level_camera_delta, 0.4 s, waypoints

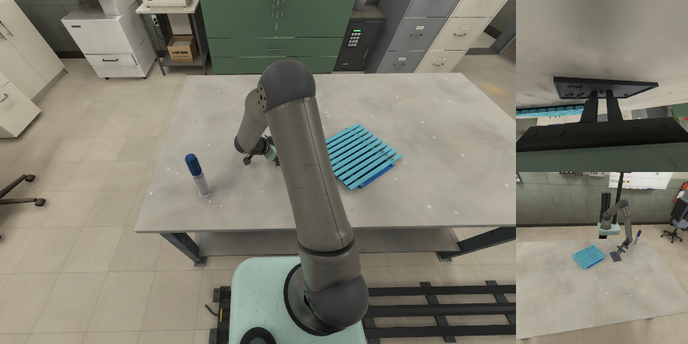R 100 656 573, 65 65 40, -53 0 85, 13. Base. Camera 674, 0 82 57, 100 0 0

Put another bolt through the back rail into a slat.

R500495499500500500487
